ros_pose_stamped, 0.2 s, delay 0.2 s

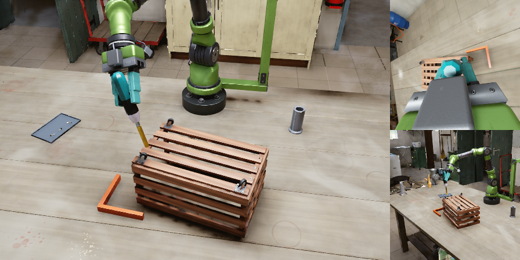R 485 -116 314, 63 21 -74, -8 -94 -34, 34. Camera 1207 174 805, -78 -14 -61, -16 99 -1
pose: {position: {x: 0.4849, y: -0.1163, z: 0.3140}, orientation: {x: -0.929, y: 0.095, z: -0.325, w: 0.148}}
gripper: {position: 0.0338}

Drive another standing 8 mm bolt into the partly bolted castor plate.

pose: {position: {x: 0.4896, y: -0.0315, z: 0.3304}, orientation: {x: -0.943, y: 0.003, z: -0.309, w: 0.123}}
gripper: {position: 0.0000}
